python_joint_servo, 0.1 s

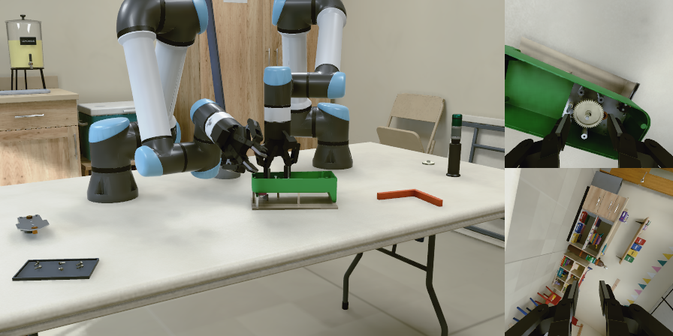R joints 2 29 129 233 95 66, 664 -287 208, 97 -6 -25, 25 42 87, 30. L joints 41 17 110 127 90 34, 374 -35 90, 0 0 -100, -12 -99 0, 53. Camera 1699 -909 452, -84 50 -21, 51 86 0
right.servo_j([0.035, 0.505, 2.255, 4.072, 1.660, 1.150])
right.gripper.move(0.030)
left.servo_j([0.721, 0.301, 1.924, 2.221, 1.569, 0.596])
left.gripper.move(0.053)

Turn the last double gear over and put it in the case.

left.servo_j([0.713, 0.263, 1.902, 2.157, 1.568, 0.597])
